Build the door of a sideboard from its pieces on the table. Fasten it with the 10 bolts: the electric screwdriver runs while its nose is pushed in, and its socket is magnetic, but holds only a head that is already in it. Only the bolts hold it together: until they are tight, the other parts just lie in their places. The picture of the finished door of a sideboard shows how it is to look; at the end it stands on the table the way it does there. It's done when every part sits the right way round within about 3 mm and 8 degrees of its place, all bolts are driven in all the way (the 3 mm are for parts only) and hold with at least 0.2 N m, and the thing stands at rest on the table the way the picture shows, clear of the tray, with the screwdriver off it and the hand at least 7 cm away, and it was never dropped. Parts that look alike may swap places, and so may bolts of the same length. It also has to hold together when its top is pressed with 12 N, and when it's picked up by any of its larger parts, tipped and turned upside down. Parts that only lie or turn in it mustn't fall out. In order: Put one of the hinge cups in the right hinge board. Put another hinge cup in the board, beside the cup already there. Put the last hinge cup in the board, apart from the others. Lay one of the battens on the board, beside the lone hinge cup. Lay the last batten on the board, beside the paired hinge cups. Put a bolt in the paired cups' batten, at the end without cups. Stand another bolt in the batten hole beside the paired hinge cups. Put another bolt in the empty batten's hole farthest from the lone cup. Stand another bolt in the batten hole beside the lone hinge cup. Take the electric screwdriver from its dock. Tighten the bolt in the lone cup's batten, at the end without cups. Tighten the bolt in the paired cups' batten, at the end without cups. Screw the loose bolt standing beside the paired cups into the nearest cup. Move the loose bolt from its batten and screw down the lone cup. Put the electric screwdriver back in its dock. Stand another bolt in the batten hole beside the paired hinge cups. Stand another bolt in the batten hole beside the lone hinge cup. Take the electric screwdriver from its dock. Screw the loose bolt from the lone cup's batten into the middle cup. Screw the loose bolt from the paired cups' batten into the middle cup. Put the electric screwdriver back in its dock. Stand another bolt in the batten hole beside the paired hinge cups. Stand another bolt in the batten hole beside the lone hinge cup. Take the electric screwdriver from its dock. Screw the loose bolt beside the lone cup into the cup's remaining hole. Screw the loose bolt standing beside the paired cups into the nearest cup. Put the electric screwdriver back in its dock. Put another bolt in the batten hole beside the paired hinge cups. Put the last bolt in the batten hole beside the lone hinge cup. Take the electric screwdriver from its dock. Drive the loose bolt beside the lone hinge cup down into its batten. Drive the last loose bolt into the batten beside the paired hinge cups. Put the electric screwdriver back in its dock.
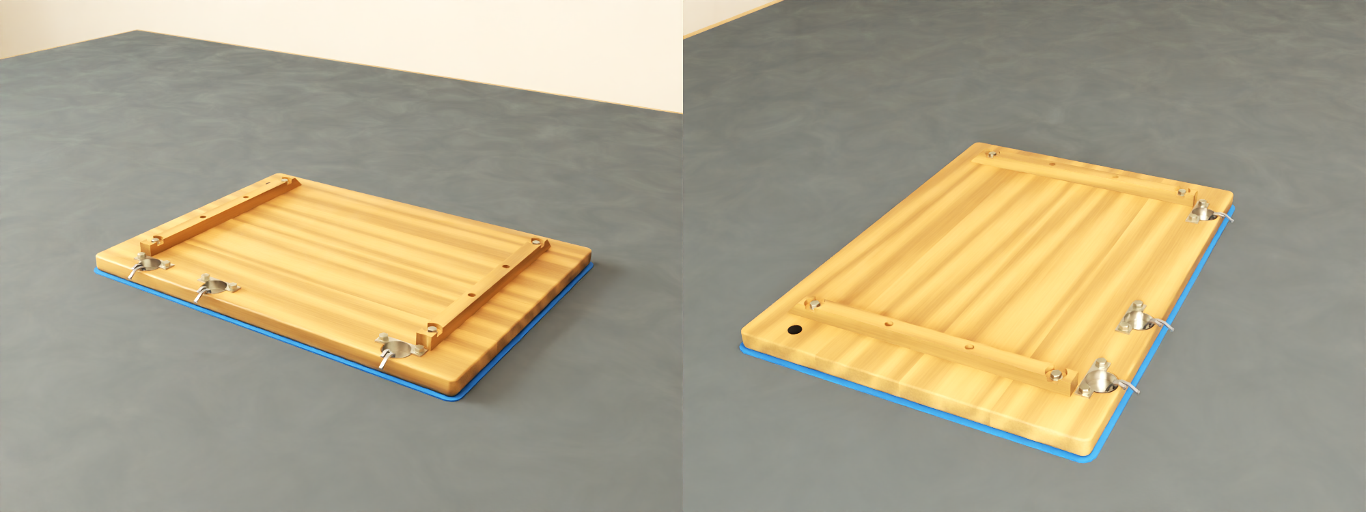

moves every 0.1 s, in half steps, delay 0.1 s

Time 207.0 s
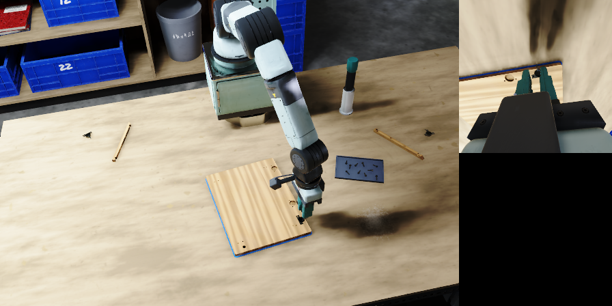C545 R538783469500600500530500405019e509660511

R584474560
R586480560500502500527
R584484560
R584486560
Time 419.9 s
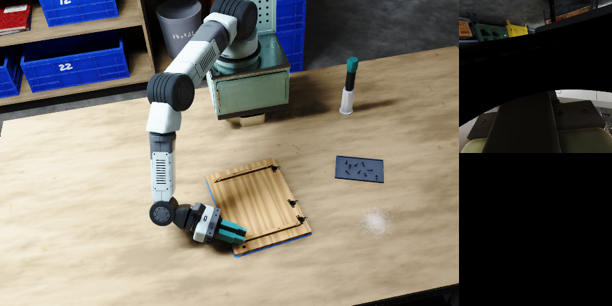C545 R493784448593528477524500597018e448704512

hold
hold
hold
hold
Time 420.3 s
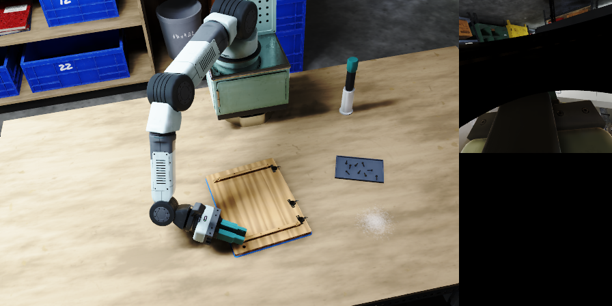C545 R493784448593528477524500597018e448704512

hold
hold
hold
hold
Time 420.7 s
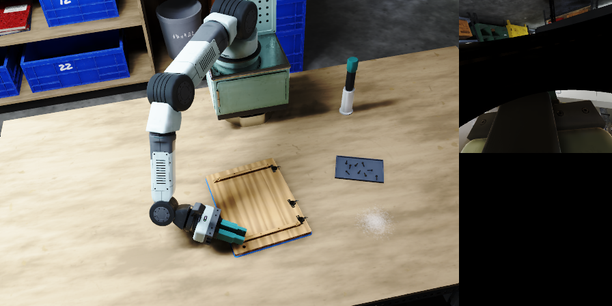C545 R493784448593528477524500597018e448704512

hold
hold
hold
hold
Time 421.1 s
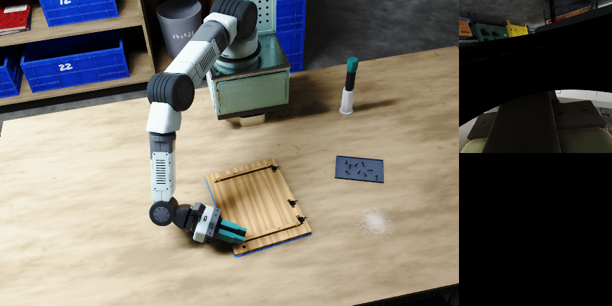C545 R493784448593528477524500597018e448704512

hold
hold
hold
hold
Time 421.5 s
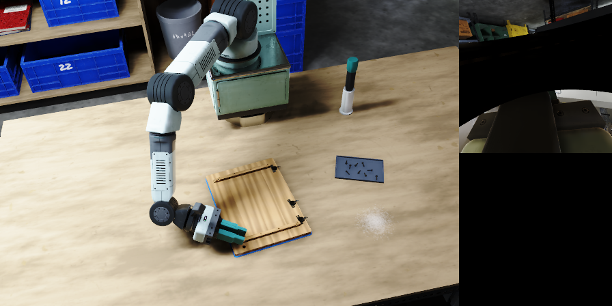C545 R493784448593528477524500597018e448704512

hold
hold
hold
hold
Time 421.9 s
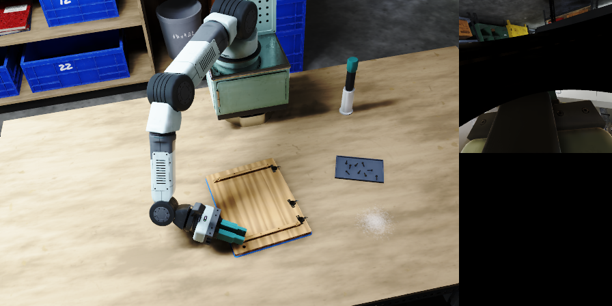C545 R493784448593528477524500597018e448704512

hold
hold
hold
hold
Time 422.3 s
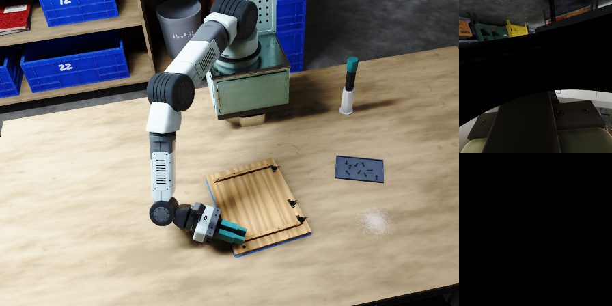C545 R493784448593528477524500597018e448704512

hold
hold
hold
hold
